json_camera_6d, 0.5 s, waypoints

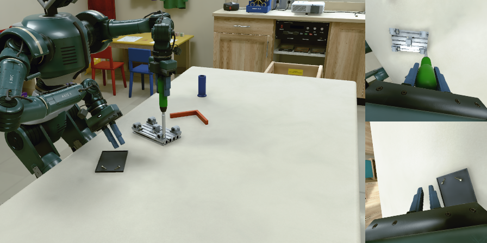R -215 72 1324, 50 86 -5, -82 50 27, 15. L -71 -110 1432, 0 92 39, 62 31 -72, 36. Base. Camera 682, -1 -92 -39
{"right": {"position": [-0.215, 0.072, 1.324], "rotation": [-0.255, 0.093, -0.962, -0.824, 0.499, 0.267], "gripper": 0.015}, "left": {"position": [-0.071, -0.110, 1.432], "rotation": [0.782, -0.246, 0.573, 0.623, 0.309, -0.718], "gripper": 0.036}, "base": [0.000, 0.000, 0.000]}

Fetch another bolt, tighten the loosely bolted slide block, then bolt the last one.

{"right": {"position": [-0.231, 0.078, 1.314], "rotation": [-0.701, 0.240, -0.672, -0.641, 0.202, 0.741], "gripper": 0.015}, "left": {"position": [-0.071, -0.111, 1.432], "rotation": [0.782, -0.246, 0.573, 0.623, 0.309, -0.718], "gripper": 0.026}, "base": [0.000, 0.000, 0.000]}
